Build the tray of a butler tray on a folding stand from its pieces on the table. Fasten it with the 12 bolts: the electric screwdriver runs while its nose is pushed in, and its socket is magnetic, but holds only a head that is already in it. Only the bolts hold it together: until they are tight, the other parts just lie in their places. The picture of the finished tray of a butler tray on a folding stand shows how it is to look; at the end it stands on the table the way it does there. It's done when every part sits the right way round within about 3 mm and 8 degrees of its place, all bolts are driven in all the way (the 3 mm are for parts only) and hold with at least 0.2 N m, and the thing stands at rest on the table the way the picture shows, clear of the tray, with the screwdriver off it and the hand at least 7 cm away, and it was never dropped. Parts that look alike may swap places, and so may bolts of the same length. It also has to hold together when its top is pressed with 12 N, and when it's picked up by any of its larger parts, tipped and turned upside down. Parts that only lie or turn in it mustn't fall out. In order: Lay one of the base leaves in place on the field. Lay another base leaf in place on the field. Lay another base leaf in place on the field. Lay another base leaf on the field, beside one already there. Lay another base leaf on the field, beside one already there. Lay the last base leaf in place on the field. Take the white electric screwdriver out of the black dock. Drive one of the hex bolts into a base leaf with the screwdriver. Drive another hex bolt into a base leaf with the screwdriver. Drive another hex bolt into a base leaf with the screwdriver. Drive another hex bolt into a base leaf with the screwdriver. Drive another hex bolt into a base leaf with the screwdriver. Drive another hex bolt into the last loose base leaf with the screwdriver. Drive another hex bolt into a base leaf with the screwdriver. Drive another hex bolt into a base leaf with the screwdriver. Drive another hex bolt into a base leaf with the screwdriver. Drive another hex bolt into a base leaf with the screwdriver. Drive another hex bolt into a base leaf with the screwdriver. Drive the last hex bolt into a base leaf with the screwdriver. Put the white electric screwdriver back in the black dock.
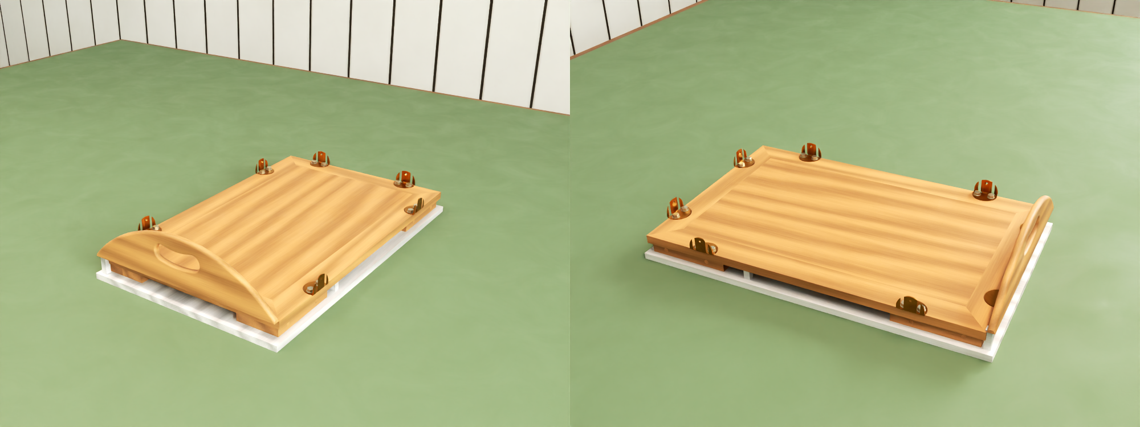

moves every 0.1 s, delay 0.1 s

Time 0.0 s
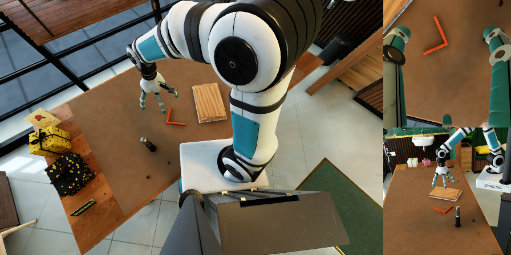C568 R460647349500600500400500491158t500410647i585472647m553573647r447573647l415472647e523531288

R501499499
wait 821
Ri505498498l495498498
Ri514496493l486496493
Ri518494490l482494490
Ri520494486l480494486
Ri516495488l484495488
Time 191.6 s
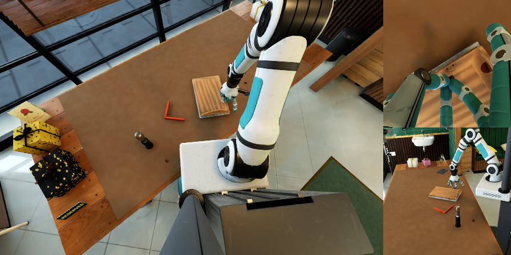C568 R560695375506600500402506483001t500493643i589471645m507506644r494506644l411471645e551545322

R506508496501500497500
R504506498
R501504498
R500503499
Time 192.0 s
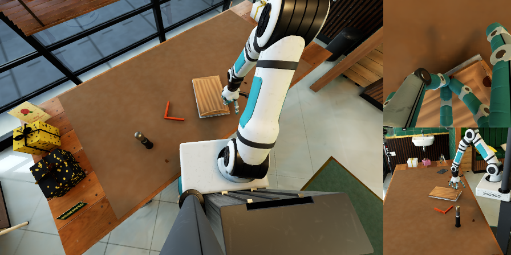C568 R563698374510600501402510482001t500493643i589471645m507506644r494506644l411471645e551547324

R500502499
R500500499
R499500498
R498500498500500502500
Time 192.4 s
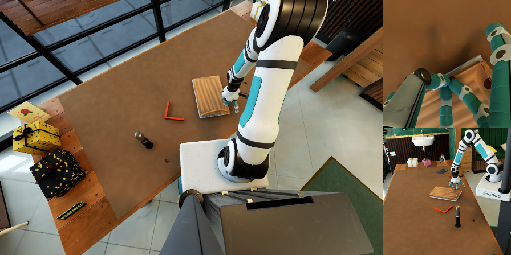C568 R563699374510600501402510483001t500493643i589471645m507506644r494506644l411471645e551547324

R498499499499500503500
R501499499499500506500
R503501499499500508500m498499499
Rt500501500m499500500r501500500
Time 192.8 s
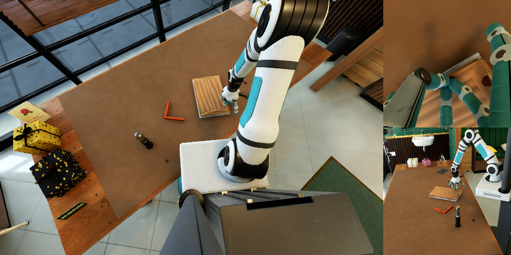C568 R562699373503600500402503483001t500493643i589471645m507506644r494506644l411471645e554547325

Rt500499500m500501500r500501500
hold
Rt500499500m501501500r499501500
Rt500498500m501501500r499501500
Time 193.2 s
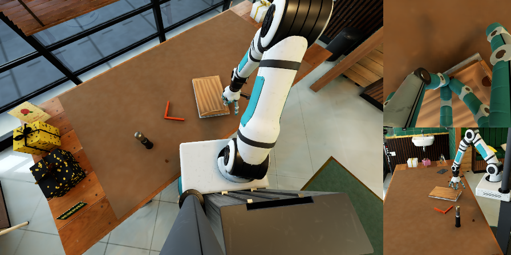C568 R562700373500600500402500483003t500492643i589471645m507507645r493507644l411471645e554548325

Rt500497500m502503500r498503500
Rt500495500i504499498m502504500r498504500l496499498
Rt500494502i513496492m502505501r498505501l487496492
Rt500494503i518494489m502505502r498505502l482494489
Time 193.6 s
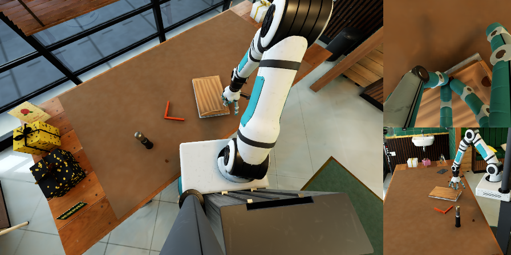C568 R562700373500600500402500482010t500488643i590471645m509510644r491510644l410471645e554548325

Rt500495503i516495490r498504502l484495490
Ri512496491m501503501r499503501l488496491
Rt500498501i507498494l493498494
hold
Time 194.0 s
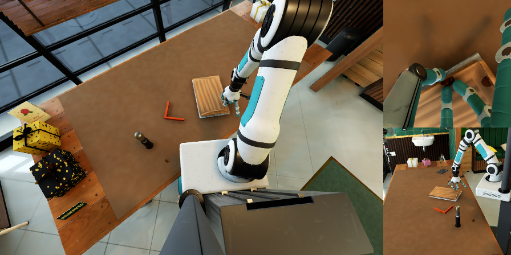C568 R562700373500600500402500483021t500482646i610464632m511515646r489515646l390464632e554548325

Ri504499496l496499496
Rl497499497
Rt500499500m501501500r499501500
R500495500t500497500i503499497m502502500r498502500l497499497
R501488500
R498485502
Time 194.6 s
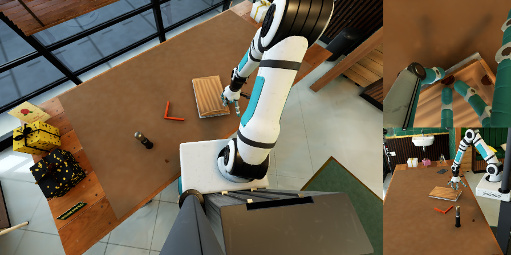C568 R562697373500600500402500482025t500479646i611464631m512517646r488516646l389464631e554546323

R493487506
R491490509
R492492509
R495494506
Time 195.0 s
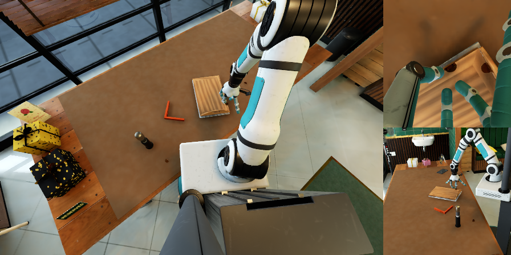C568 R559693377501600500402500483027t500479646i611464631m513517646r487517646l388464630e552545322

hold
R501499500500500501500
hold
hold
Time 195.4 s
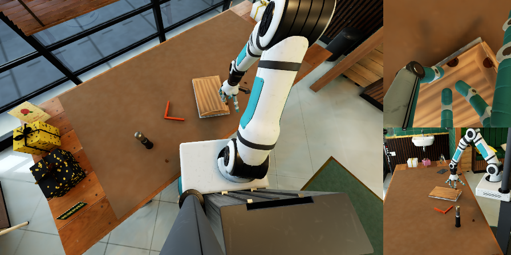C568 R559692378500600500402500483027t500479646i611464631m513517646r487517646l388464630e552545322

hold
hold
hold
hold
R500499499
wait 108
R502498500500501500500
R505493501500505500500
R509489503500512500500
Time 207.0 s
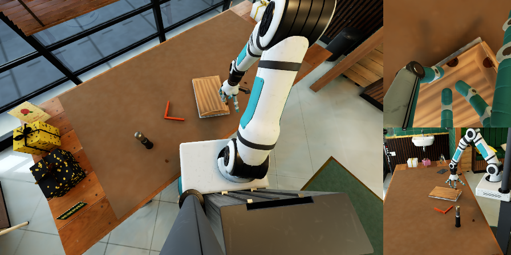C568 R559692378500600500401500484027t500479646i611464631m513517646r487517646l388464630e552544321

R514491506500522500500
R518495508500530500500
R519498508500534500500
R519498508500534500500
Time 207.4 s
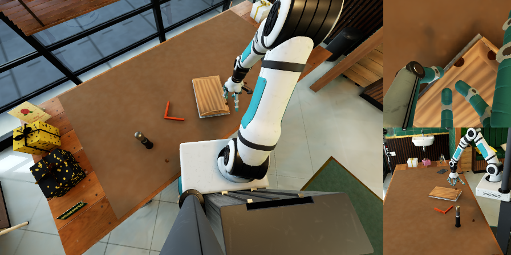C568 R565689381500600499402500520027t500479646i611464631m513517646r487517646l388464630e555545321

R520498507500534500500
R519498506500534500500
R519498505500534499500
R519498504500533499500
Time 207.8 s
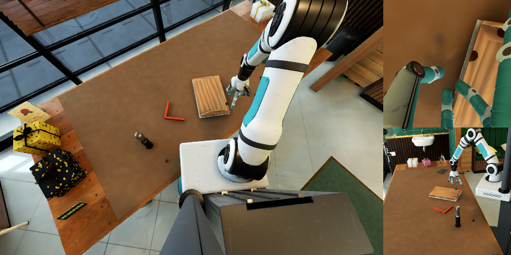C568 R573688384500600499425500567027t500479646i611464631m513517646r487517646l388464630e559546322

R520499503500533500500
R519500502500534500500
R518500501501534500500
R517500501501534500500
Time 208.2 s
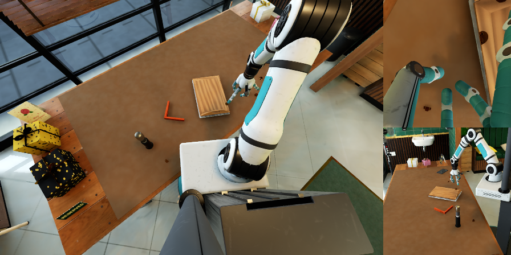C568 R582688386500600499468501595027t500479646i611464631m513517646r487517646l388464630e563548323

R518500501500534500500
R517500501500533500500
R516501499500533499500
R514501499500534499500
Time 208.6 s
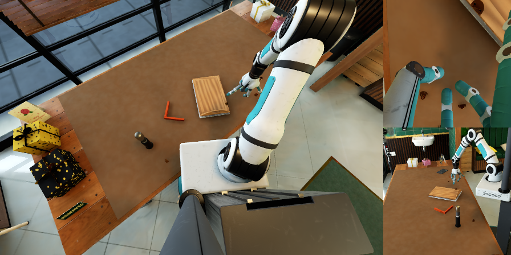C568 R589689386500600500519500598027t500479646i611464631m513517646r487517646l388464630e566549323

R513501499500534500500
R513501499500534500500
R512501499500534500500
R511500500500534500500
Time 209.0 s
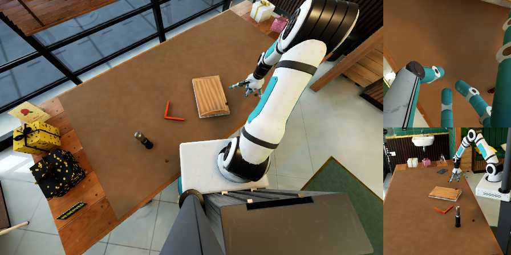C568 R595690386500600499565501576027t500479646i611464631m513517646r487517646l388464630e569551324

R511500500500533500500
R510500499500533500500
R509500499501534500500
R508500500501534499500
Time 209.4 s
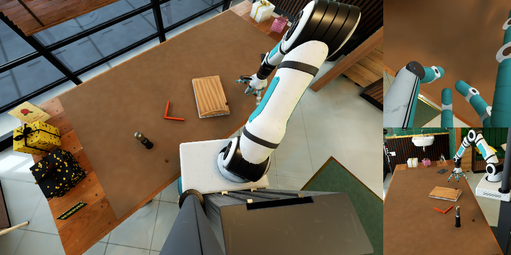C568 R599690386499600499594501534027t500479646i611464631m513517646r487517646l388464630e571552324

R507501501500534499500
R506501501500534500500
R505501502500533500500
R505501503500533500500
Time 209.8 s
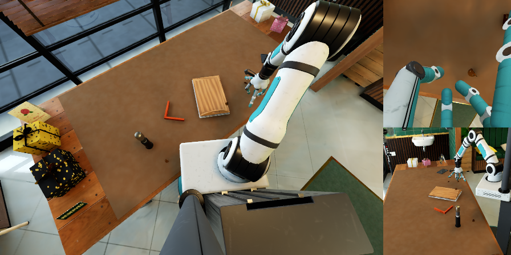C568 R603691387500600499598500483027t500479646i611464631m513517646r487517646l388464630e573553325

R505501504500534500500
R505501504500534500500
R506501506501534500500
R506501507501534500500
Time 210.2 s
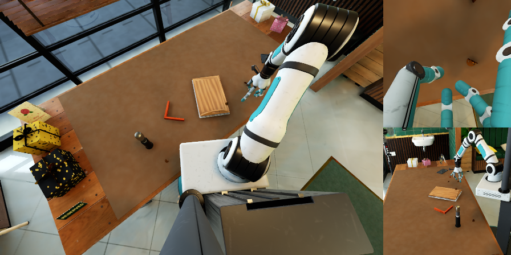C568 R605692389500600499577500436027t500479646i611464631m513517646r487517646l388464630e574556326

R505501508500534500500
R505501509500533499500
R505503508500533499500
R506505508500532500500
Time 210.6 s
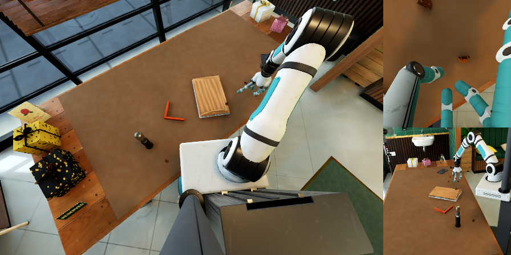C568 R607693393500600499536499407027t500479646i611464631m513517646r487517646l388464630e575559329

R506506508500528500500
R505507506500522500500
R503508504501512500500
R502509501
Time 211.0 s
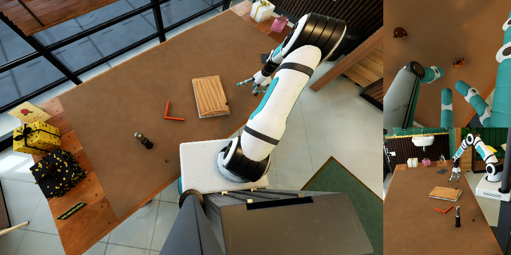C568 R610696396500600499498499400027t500479646i611464631m513517646r487517646l388464630e577563331

hold
hold
hold
hold
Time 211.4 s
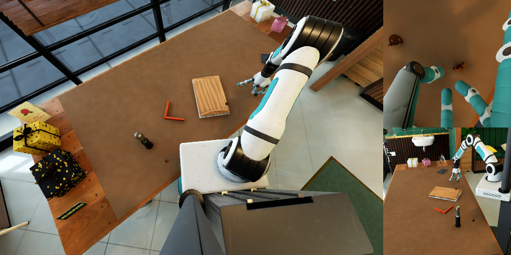C568 R610698397500600500498500400027t500479646i611464631m513517646r487517646l388464630e577564332

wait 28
R501500499500501500500
R506503498
R510506497500502500500
R512507496500503500500
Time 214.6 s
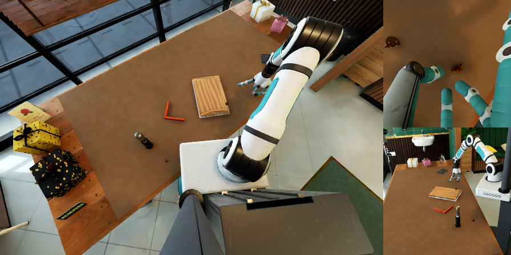C568 R613699396500600500496500400027t500479646i611464631m513517646r487517646l388464630e579565332

R512507496
R509507497500501500500
R504508498500501500500
R501507499
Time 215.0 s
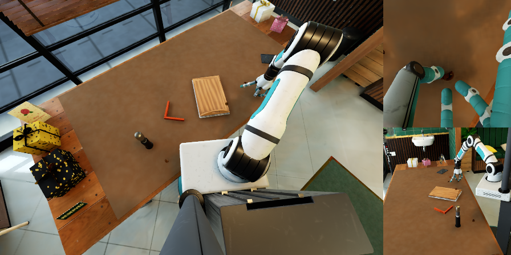C568 R616703395499600499493499400027t500479646i611464631m513517646r487517646l388464630e581568333

R500505500
hold
R499501500
Rt500502500i502499498m499499500r501499500l499499499
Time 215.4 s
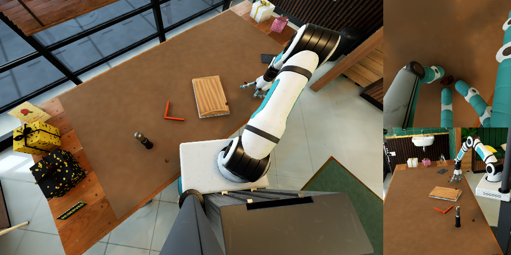C568 R616705396499600499493499400027t500479646i611464631m513517646r487517646l388464630e582569333

R500499499t500505500m497497500r503497500
hold
Rt500505500m497496500r503497500l499500499
Rt500504500m498496500r503496500
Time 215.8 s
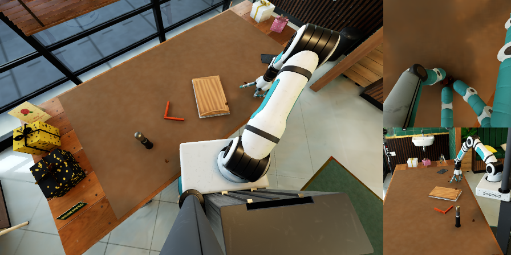C568 R617705396499600500493499400018t500484646i612464630m510514646r490514646l388463630e582569333

Rt500502500m499498500r501498500
Rt500503499i499500500m498497499r502497499l500500499
Rt500507497i497501503m496495497r503495497l502501502
Rt500506497i494502506m497496497l505502504
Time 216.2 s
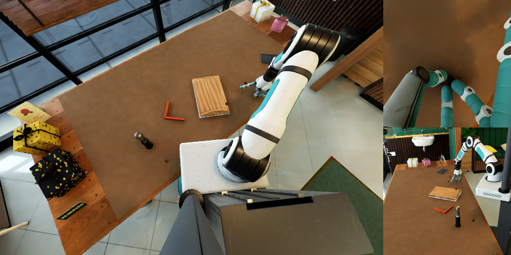C568 R617705396499600500493499400010t500488646i610464632m508511646r492511646l391465632e582569333

Rt500506497i493502505m497496497r503496497l506502505
Rt500504498i493502505m497497498r503497498l506502505
Ri494502505l506502505
Ri494502504l506502504
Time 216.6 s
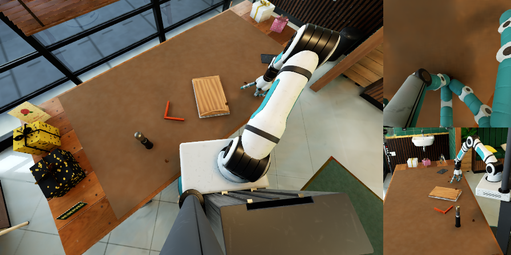C568 R617705396499600500493499400002t500493643i602467638m507508644r493507644l397467638e582569333

Ri494502504l503501502
Rm497498499l501500501
Ri496502503l503501502
Ri496502502r503498499l503501502
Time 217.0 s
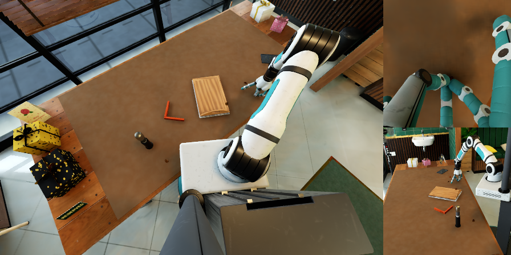C568 R617705396499600499493499400002t500493643i597469642m506507644r493507644l400468640e582569333

Rt500502499i497501502l502500501
Ri499500500m497498498l501500500
R499497499t500503499i498500501r503498498l501500500
R500493499i499500500l502501501
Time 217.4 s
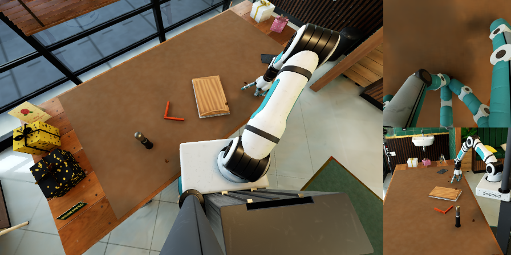C568 R616705395499600499493499400001t500493643i593470644m506507644r493507644l404469642e582569333

R500487499i498501501r503497498l504501502
R500485499t500503498m497497498
R499490499i498501501r504497498l504501502
Rl503501501
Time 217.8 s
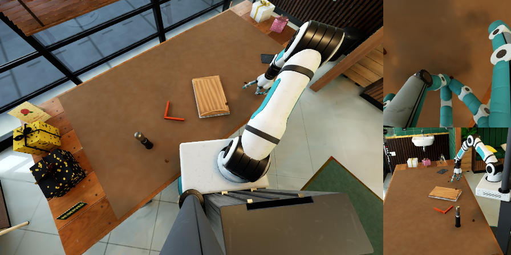C568 R617700396500600500493500400001t500494643i592470644m506507644r493507644l407470644e581566332

Rl503501501
R500499500i498500500l503501501
hold
R500499499i499500500
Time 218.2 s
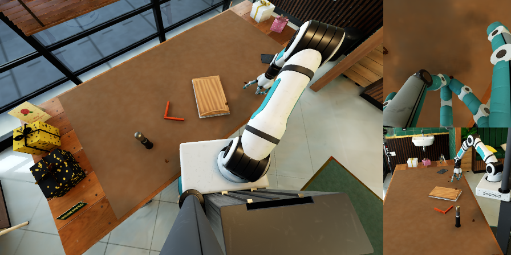C568 R617700396499600500493499400001t500494644i589471645m507507644r494507645l411471645e581566332

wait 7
R499498499
R498490499
R496480499
R484475499500493500500
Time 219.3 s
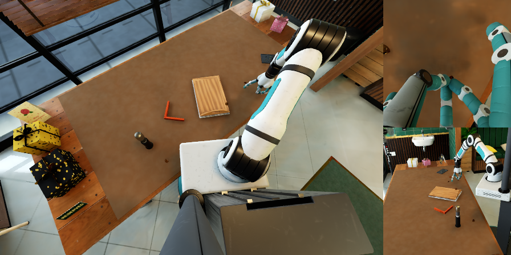C568 R616696395500600500493500400001t500494644i589471645m507507644r494507645l411471645e580564330

R470475500500485500500
R459481502500480500500
R453489503500478500500
R451495503500477500500
